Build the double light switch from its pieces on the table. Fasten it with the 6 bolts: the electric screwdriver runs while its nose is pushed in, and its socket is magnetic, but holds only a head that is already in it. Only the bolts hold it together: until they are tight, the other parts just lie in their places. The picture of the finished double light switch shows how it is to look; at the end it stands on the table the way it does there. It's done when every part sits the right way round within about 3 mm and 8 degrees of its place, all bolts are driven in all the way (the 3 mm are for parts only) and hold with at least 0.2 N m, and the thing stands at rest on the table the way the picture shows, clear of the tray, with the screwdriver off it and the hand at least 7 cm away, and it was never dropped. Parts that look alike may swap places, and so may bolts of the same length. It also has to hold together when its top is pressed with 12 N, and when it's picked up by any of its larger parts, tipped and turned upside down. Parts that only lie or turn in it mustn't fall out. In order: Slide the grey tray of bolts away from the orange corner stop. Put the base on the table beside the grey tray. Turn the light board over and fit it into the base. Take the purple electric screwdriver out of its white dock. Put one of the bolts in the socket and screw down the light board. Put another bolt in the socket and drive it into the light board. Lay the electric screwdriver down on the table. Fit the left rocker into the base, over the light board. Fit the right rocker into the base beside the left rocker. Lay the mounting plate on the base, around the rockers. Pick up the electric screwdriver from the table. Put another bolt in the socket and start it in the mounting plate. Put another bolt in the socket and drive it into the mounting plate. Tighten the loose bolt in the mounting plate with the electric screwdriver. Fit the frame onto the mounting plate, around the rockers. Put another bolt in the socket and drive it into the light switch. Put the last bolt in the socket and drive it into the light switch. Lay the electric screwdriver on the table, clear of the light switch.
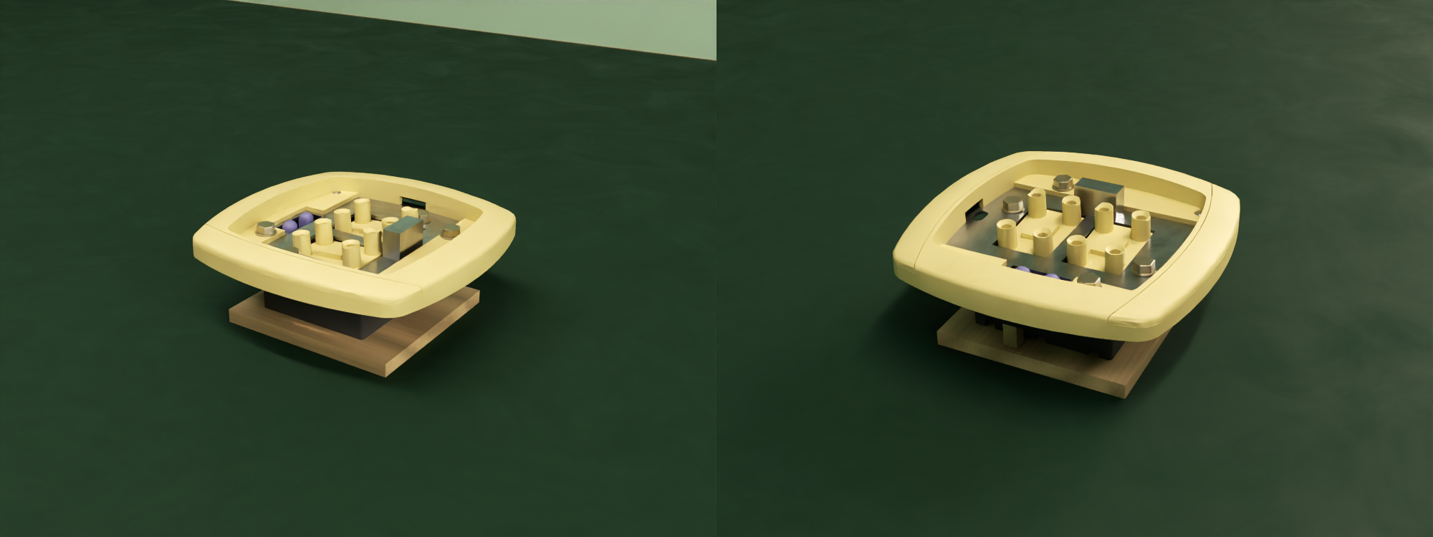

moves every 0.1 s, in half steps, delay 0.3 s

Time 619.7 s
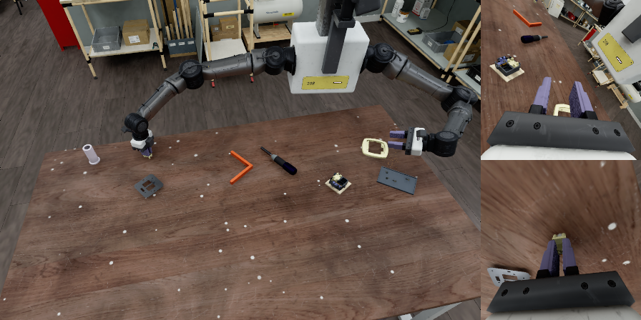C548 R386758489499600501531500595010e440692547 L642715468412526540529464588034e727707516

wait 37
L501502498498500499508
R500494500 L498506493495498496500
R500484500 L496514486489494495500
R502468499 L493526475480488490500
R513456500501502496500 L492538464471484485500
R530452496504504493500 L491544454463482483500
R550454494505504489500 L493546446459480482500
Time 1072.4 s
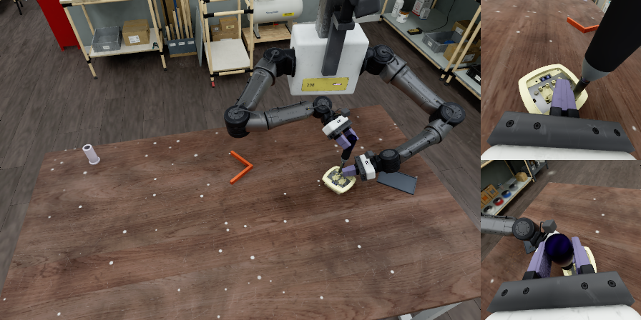C548 R602710457560543432425499434037e493701478 L601749453406533493493500600000e710715499

hold
hold
hold
hold
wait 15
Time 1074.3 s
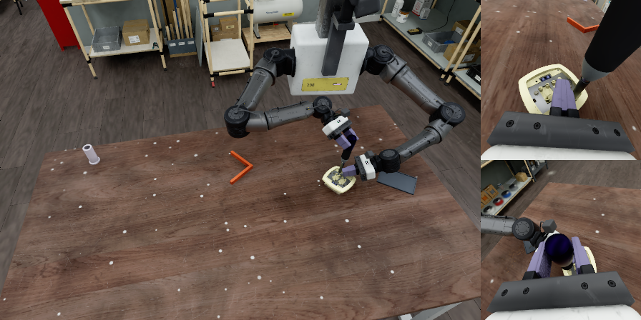C548 R602710457560543432425499434037e493701478 L601749453406533493493500600000e710715499

hold
hold
hold
hold
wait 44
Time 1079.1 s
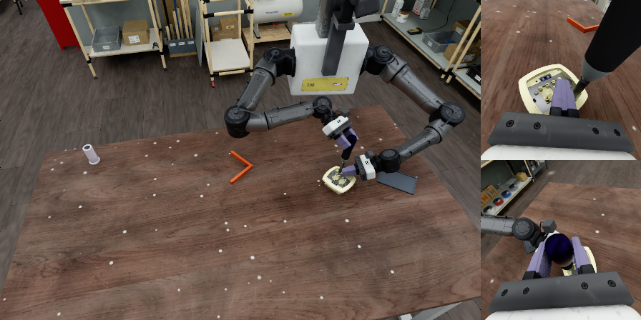C548 R602710457560543432425499434037e493701478 L601749453406533493493500600000e710715499

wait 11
R500506500
R500500500
R502494501
R502490501
R499488502
R499482502
R499484502
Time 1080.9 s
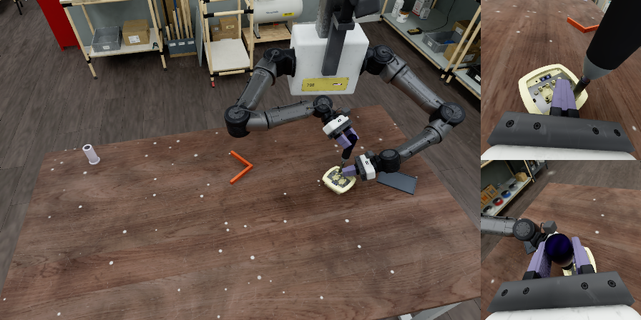C548 R602709457559543432425499434037e494700478 L601749453406533493493500600000e710715499

R500486500
R500486500
R500484500
R500484500 L501506502
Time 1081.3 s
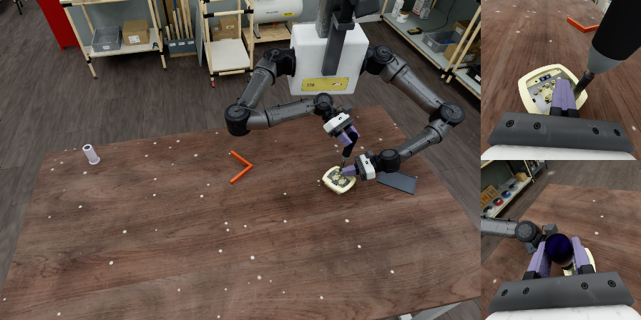C548 R602706457559543432425499434037e494698478 L601749453406533493493500600000e710715499

R500488500 L501502502
R498488501 L504494501
R496482501 L510480501499500498500
R488478497 L516468503492504498514
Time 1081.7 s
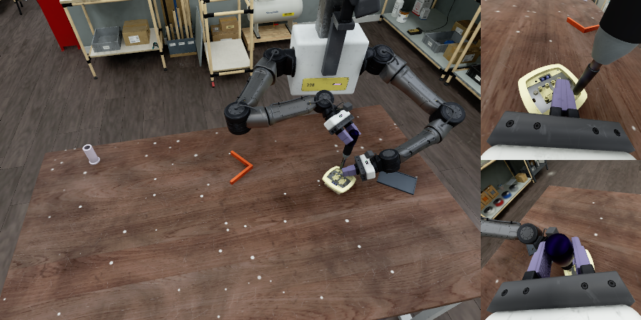C548 R602703457559543432425499434037e494696477 L601749453406533494493500600000e710715499

R475480493498502499500 L522468502483510495512e517474507
R459486492500504500500 L524476505471518494500
R446490491500504500500 L523488507460526493500
R439494488500504500500 L521500508453532490500
